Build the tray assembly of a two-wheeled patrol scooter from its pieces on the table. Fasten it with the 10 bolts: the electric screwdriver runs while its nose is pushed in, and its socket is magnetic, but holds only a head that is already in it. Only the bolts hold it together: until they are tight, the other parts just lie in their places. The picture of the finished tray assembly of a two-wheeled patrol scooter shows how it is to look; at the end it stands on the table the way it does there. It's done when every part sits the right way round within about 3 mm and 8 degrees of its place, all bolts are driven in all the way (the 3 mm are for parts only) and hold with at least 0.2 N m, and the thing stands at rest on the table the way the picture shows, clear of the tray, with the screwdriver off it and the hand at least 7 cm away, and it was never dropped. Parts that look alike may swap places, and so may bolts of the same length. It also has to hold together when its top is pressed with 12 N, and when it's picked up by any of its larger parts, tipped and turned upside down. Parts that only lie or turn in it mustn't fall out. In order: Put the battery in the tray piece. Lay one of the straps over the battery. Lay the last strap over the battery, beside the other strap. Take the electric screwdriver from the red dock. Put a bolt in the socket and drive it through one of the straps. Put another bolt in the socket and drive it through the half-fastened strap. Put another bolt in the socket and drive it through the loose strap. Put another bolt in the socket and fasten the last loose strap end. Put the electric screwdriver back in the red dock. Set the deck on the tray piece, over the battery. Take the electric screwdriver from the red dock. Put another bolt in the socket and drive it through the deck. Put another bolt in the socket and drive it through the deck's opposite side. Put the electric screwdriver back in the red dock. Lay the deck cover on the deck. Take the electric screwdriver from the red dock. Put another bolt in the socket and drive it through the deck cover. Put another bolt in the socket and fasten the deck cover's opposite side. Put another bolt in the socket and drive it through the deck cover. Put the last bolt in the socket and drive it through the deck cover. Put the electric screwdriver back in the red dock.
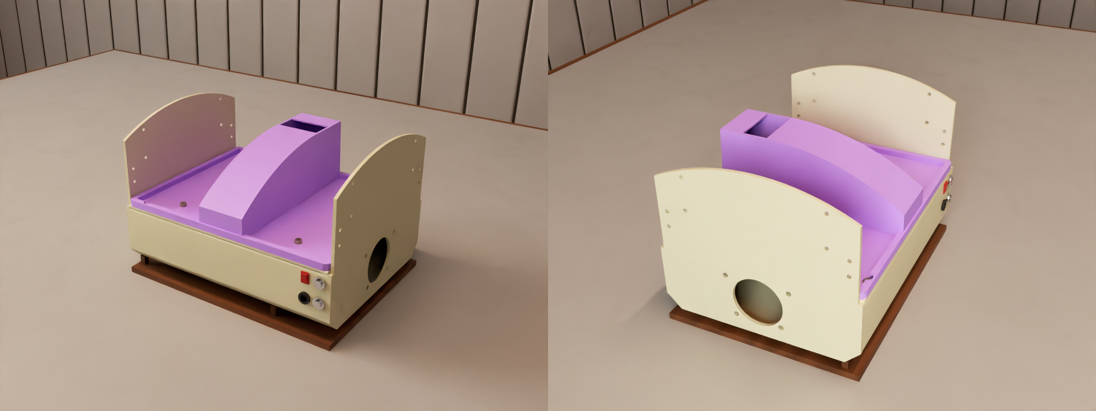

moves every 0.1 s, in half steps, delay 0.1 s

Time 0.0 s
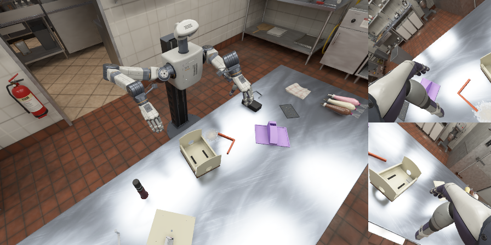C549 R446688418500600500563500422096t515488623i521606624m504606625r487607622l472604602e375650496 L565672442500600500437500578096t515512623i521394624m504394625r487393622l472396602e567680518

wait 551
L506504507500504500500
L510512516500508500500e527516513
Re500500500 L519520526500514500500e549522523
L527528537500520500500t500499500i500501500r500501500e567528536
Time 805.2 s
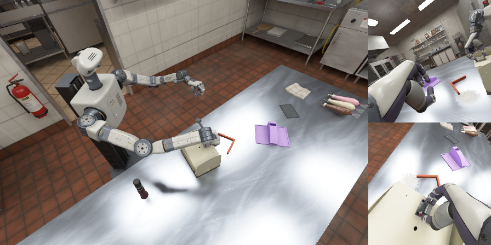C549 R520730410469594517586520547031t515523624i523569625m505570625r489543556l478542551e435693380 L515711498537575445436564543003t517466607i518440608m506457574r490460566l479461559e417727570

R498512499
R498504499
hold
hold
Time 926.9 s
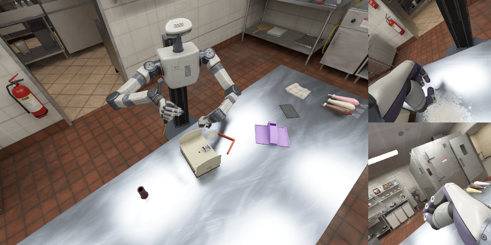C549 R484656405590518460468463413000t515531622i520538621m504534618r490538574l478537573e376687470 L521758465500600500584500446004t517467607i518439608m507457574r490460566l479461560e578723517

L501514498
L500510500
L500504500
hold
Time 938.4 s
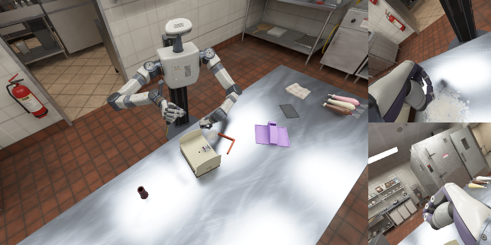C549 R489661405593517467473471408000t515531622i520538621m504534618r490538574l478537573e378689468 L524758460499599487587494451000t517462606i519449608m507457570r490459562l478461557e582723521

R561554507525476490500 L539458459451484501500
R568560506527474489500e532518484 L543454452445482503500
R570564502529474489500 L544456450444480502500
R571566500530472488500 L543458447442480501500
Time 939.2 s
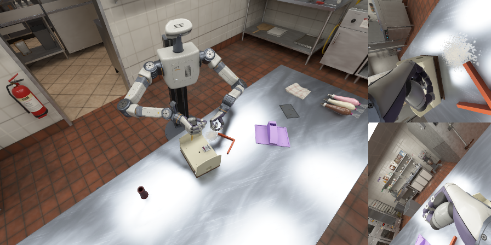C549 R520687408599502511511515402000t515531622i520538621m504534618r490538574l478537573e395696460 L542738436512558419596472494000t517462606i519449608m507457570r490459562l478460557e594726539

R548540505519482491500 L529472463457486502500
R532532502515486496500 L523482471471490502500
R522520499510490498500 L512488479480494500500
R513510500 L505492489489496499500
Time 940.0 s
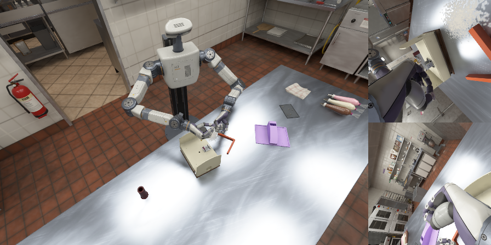C549 R528694409597495523523526406000t515531622i520538621m504534618r490538574l478537573e402690457 L547732428519536409596473509000t517462606i519449608m507457570r490459562l478461557e593729543

hold
hold
hold
hold
L500498500
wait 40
R502498501
R505490503498502499500
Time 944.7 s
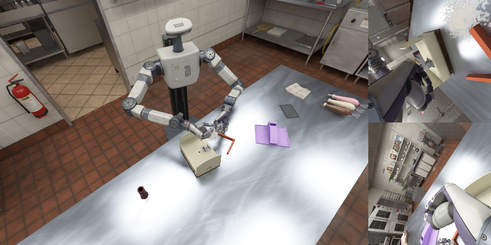C549 R528695409597495523523526406000t515531622i520538621m504534618r490538574l478537573e402690457 L547732428519536409596473509000t517462606i519449608m507457570r490459562l478460557e593729543

R509480504499504497500
R515470509498506495500
R527460513496510489500
R540454519496514485500e558596518
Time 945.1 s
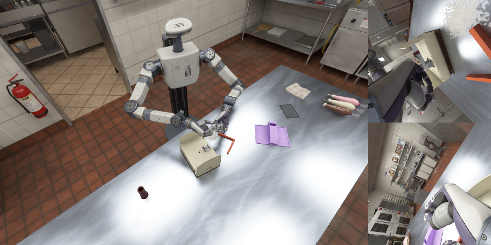C549 R532688410598490518520522405000t515531622i520538621m504534618r490538574l478537573e406701458 L547732428519536409596473509000t517462606i519449608m507457570r490459562l478461557e593729543

R549450523495518482500
R553456527494520480500
R553470527496520480500e604596547
R547488527497518483500
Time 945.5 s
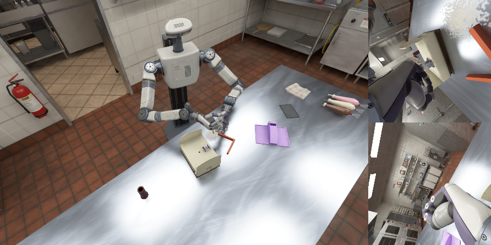C549 R543679415597477506510517402000t515531622i520538621m504534618r490539574l478537573e426722465 L547732428519536409596473509000t517462606i519449608m507457570r490459562l478461557e593729543

R539502525497514488500
R528514520497508492500
R518516513
R511516510e511514514
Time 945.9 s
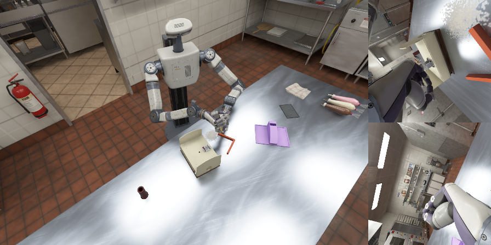C549 R549681418596471500504514401000t515531622i520538621m504534618r490539574l478537573e437731473 L547732428519536409596473509000t517462606i519449608m507457570r490459562l478461557e593729543

R506510507
R504504506
R503500504500500500500
R501500503
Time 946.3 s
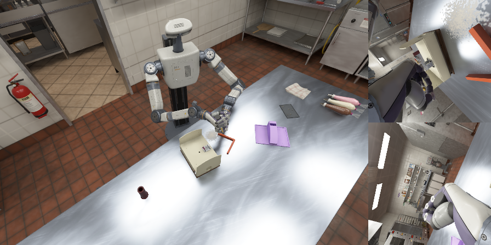C549 R550683419595470500504514401000t515531622i520538621m504534618r490539574l478537573e438734475 L547732428519536409596473509000t517462606i519449608m507457570r490459562l478461557e593729543

hold
hold
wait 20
R500498500502502501500e501498498
R501500498503506504500
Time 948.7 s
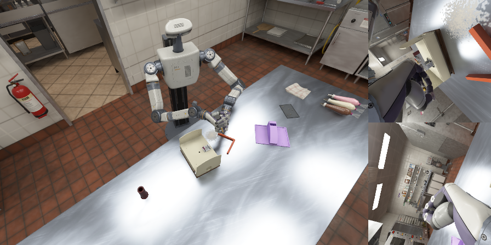C549 R550683420595470500504514401000t515531622i520538621m504534618r490539574l478537573e439734476 L547732428519536409596473509000t517462606i519449608m507457570r490459562l478461557e593729543

R502500496505508504500
R503500495505510504500
R503500493505512504500
R502502492506514505500
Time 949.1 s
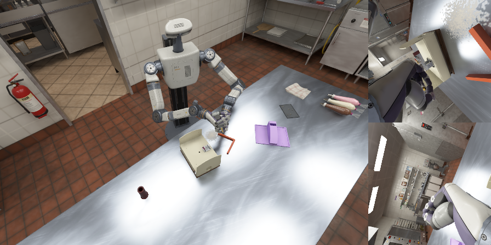C549 R550683418596472494499517401000t515531622i520538621m504534618r490539574l478537573e441735477 L547732428519536409596473509000t517462606i519449608m507457570r490459562l478461557e593729543

R500502496505510504500
R501500498503506504500
R503500499
hold
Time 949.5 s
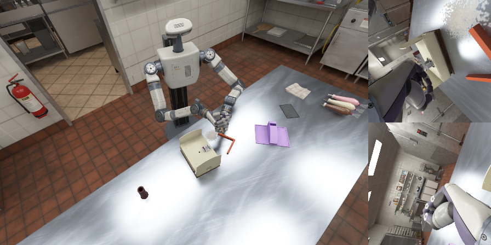C549 R550684417596475486491520402000t515531622i520538621m504534618r490539574l478537573e445736479 L547732428519536409596473509000t517462606i519449608m507457570r490459562l478460557e593729543

hold
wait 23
R501500503
hold
R501502503
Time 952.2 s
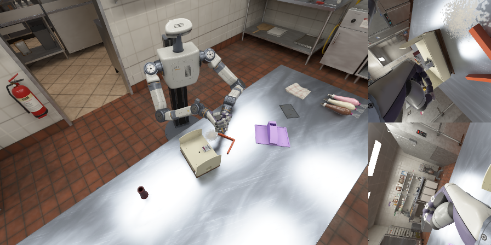C549 R551684417596475486491520402000t515531622i520538621m504534618r490539574l478537573e446736480 L547732428519536409596473509000t517462606i519449608m507457570r490459562l478461557e593729543

hold
R502500501
R502500501
R502500501
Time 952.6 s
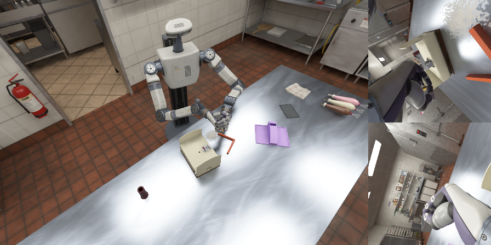C549 R551685417596475486491520402000t515531622i520538621m504534618r490539574l478537573e446737480 L547732428519536409596473509000t517462606i519449608m507457570r490459562l478461557e593729543

hold
hold
hold
R499500502
hold
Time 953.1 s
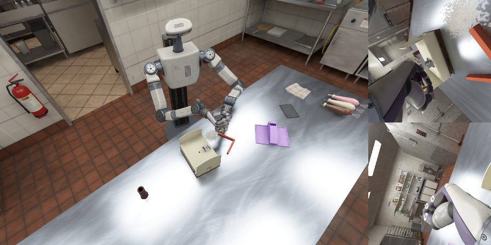C549 R551685417596475486491520402000t515531622i520538621m504534618r490539574l478537573e446737480 L547732428519536409596473509000t517462606i519449608m507457570r490459562l478460557e593729543

R500500500
R502500501
R502500501
R502502501
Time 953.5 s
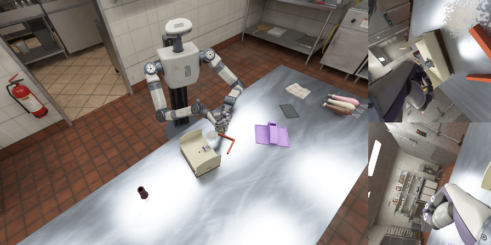C549 R551685417596475486491520402000t515531622i520538621m504534618r490539574l478537573e446737480 L547732428519536409596473509000t517462606i519449608m507457570r490459562l478460557e593729543

hold
R501502503
hold
R500498500
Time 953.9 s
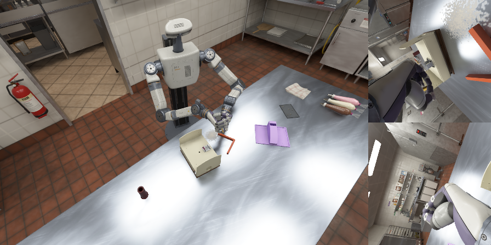C549 R551686417596475486491520402000t515531622i520538621m504534618r490539574l478538573e446737481 L547732428519536409596473509000t518462606i519449608m507457570r490459562l478461557e593729543

hold
hold
R499498502
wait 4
R497496501
hold
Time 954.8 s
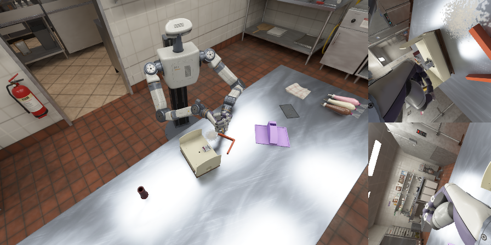C549 R551686417596475486491520402000t515531622i520538621m504534618r490539574l478538573e446737481 L547732428519536409596473509000t518462606i519449608m507457570r490459562l478461557e593729543

R498494499
R498492499502500501500
R498490499
R496490498
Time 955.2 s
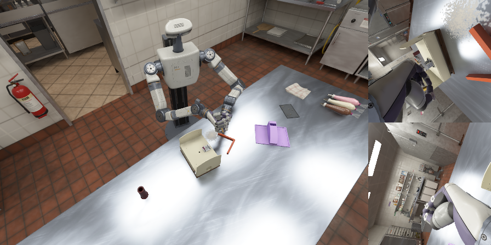C549 R551685417596475486491520402000t515531622i520538621m504534618r490539574l478538573e446737480 L547732428519536409596473509000t517462606i519449608m507457570r490459562l478460557e593729543

R496490498
R499490497 Lt500498499
R499490497
hold
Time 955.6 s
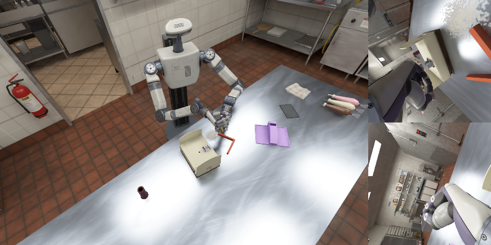C549 R550683417596475486491520403000t515531622i520538621m504534618r490539574l478537573e446736479 L547732428519536409596473509000t517461606i519450607m507457570r490459562l478461557e593729543

hold
hold
hold
hold
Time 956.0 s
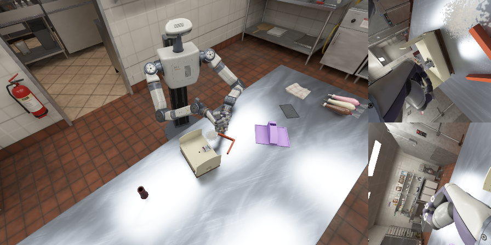C549 R550682416596475486491520403000t515531622i520538621m504534618r490539574l478537573e446736479 L547732428519536409596473509000t517461606i519450607m507457570r490459562l478461557e593729543

hold
hold
hold
hold
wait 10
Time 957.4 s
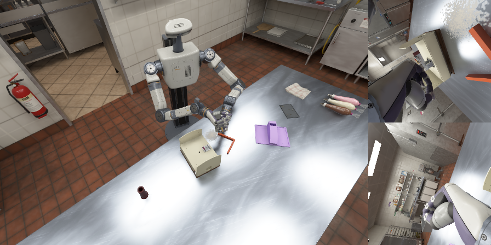C549 R550683416596475486491520403000t515531622i520538621m504534618r490539574l478537573e446736479 L547732428519536409596473509000t517461606i519450607m507457570r490459562l478461557e593729543

hold
hold
hold
hold
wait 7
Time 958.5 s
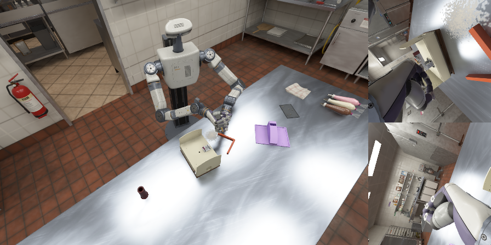C549 R550683416596475486491520403000t515531622i520538621m504534618r490539574l478537573e446736479 L547732428519536409596473509000t517461606i519450607m507457570r490459562l478460557e593729543

hold
hold
hold
hold
hold
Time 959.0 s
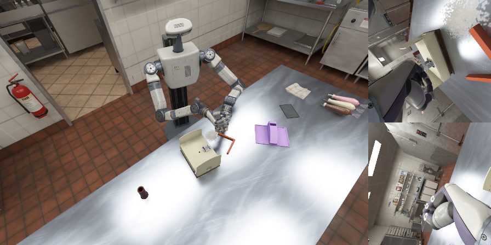C549 R550683416596475486491520403000t515531622i520538621m504534618r490539574l478537573e446736479 L547732428519536409596473509000t517461606i519450607m507457570r490459562l478461557e593729543

hold
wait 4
Rt502514496i495488493m500501500
R498494499t502509497i497492495m500503501 L499500502t501496498i501503498m499500499r500500499l501500499
R496492498499500502500t501506499i498494497m501504503 L499502506t501494497i501505497m500500498r500500498l501500498
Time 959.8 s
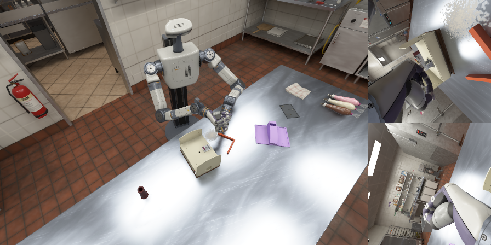C549 R550682416596475486491520403000t515531622i521538621m504534618r490539574l478537572e446736479 L547732428519536409596473509000t517461606i519450607m507457570r490459562l478461557e593729543

R488488497499498502500t501504499i498496497m501504503 L498502510t501496498i501502498m500500499
R478488499496496503500t501503499i499497498m501504503 L496502514501500503500t500499500i499498500m500500502r500500502l500500502
R462492500496492505500t501502500i499498499m501504503 L488500507503496508500t500506501i499490501m500499504r500500502
R447498499493486506500m501504503e415482469 L480500495505494513500t500507501i498490501m500500505l500500503
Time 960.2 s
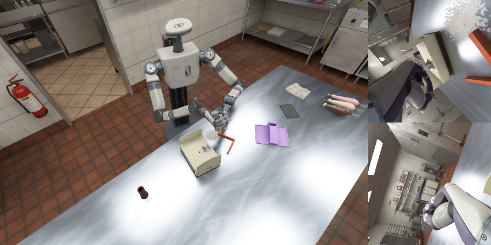C549 R547680416596476488492518402000t515529623i520538621m505537620r490539574l478537572e443734477 L546733430519537409596475509000t518460606i519449607m507457570r491459562l479461556e593730545

R430502503489482508500t501503500i500499500 L472498480509492519500m500500502r499500502
R418508506489478510500t501503500e365458467 L467498467511488527500m500500502l500500502
R411514507489476510500t501502500e350442471 L458496454515486534500r500500502
R406520507486476511500i500499500 L449494445517484539500r500500502
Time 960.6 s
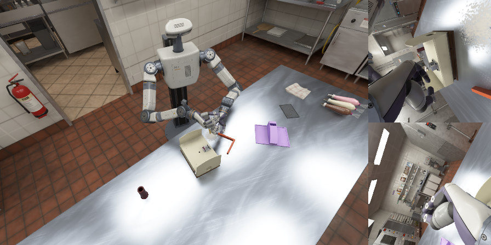C549 R532682417598480503505511401000t515528623i521539621m506540622r490539574l478537572e421729471 L540733425518546413598491515003t518467607i518440608m507456574r490459564l479461559e588732540

R406522507486474511500 L447496440516482541500
R407524505486474511500 L448498440516482541500r500501501
R410522504486476511500 L450496441517482539500
R412518503486478511500m500501500e406360502 L451490439517482539500
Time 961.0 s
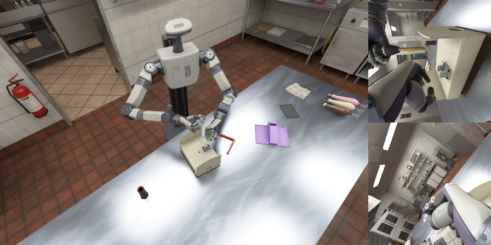C549 R512688420597489522522502403000t515528623i521540622m506540622r490539574l478538572e391711468 L529733412512562423594518529004t518467607i518440608m507456574r490460566l478461560e575735527

R420520502489480510500 L449490439514484540500e457478446
R435528502491482509500t502502499 L448494438514484540500e470462451
R455534501493488506500 L452494438515482538500
R473540501496492505500 L457496440515484538500
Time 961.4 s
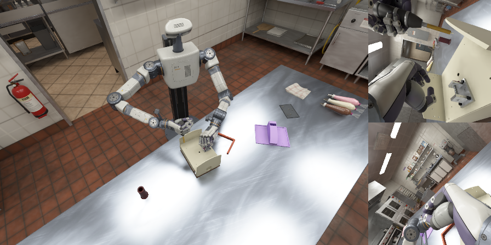C549 R497693421594496535535496406000t515528623i521540622m506541622r490539574l478538572e376689470 L517732399501573432581539543004t518467607i518440608m507456574r490460566l479461560e564730515

R485536499t501501500 L462496445512486535500
R494528499 L468498454510488527500
R501520503 L479496470507490519500e475482477
R503510504t501502500 L489496481505494513500
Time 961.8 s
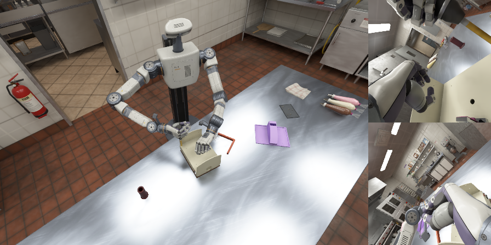C549 R494700421593497537537495407000t516527623i521540622m506541622r490539574l478538572e375689471 L508731388489579439566552555004t518467607i518440608m507456574r490460566l479461560e552726506

R502504501 L495496491
hold
L500500500
hold
hold
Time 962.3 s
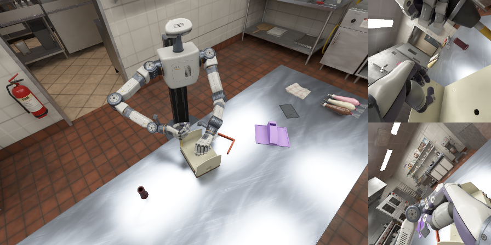C549 R494701421593497537537495407000t516527623i521540622m506541622r490539574l478538572e375690471 L507731386487579440562553557004t518467607i518440608m507456574r490460566l479461560e551723504

hold
hold
hold
hold
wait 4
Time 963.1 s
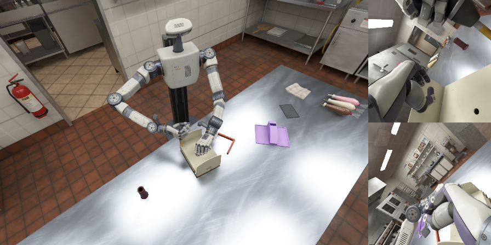C549 R494701421593497537537495407000t516527623i521540622m506541622r490539574l478538572e375690471 L507731386487579440562553557004t518467607i518440608m507456574r490460566l479461560e551724504

hold
hold
hold
hold
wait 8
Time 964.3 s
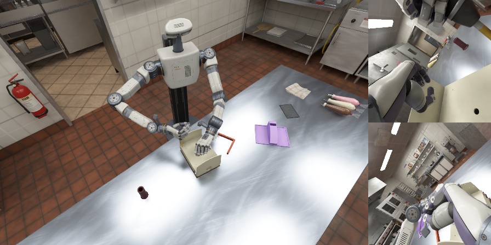C549 R494701421593497537537495407000t516527623i521540622m506541622r490539574l478538572e375690471 L507731386487579440562553557004t518467607i518440608m507456574r490460566l479461560e551724504

hold
hold
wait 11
R499500502
R500500504
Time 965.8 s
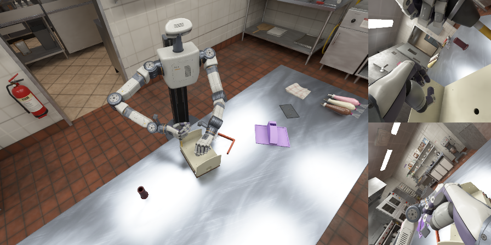C549 R494701421593497537537495407000t516527623i521540622m506541622r490539574l478538572e375690471 L507731386487579440562553557004t518467607i518440608m507456574r490460566l479461560e551724504

R500500504
R498502504
hold
R500502500
